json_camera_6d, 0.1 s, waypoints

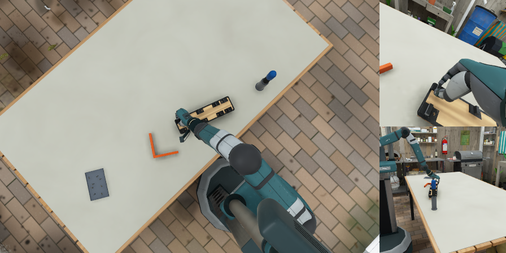R -55 -31 1334, -25 22 94, -41 -91 10, 6, tips 16 32 124, 16 60 126, 7 45 63. Base. Camera 1386, 1 -11 -99
{"arm": {"position": [-0.055, -0.031, 1.334], "rotation": [-0.876, 0.363, -0.316, -0.411, -0.906, 0.100], "gripper": 0.006, "thumb": [0.016, 0.032, 0.124], "index": [0.016, 0.060, 0.126], "middle": [0.007, 0.045, 0.063]}, "base": [0.000, 0.000, 0.000]}

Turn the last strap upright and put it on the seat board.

{"arm": {"position": [-0.054, -0.031, 1.337], "rotation": [-0.880, 0.359, -0.311, -0.408, -0.907, 0.109], "gripper": 0.000, "thumb": [0.017, 0.041, 0.122], "index": [0.017, 0.049, 0.122], "middle": [0.007, 0.045, 0.063]}, "base": [0.001, 0.000, 0.000]}
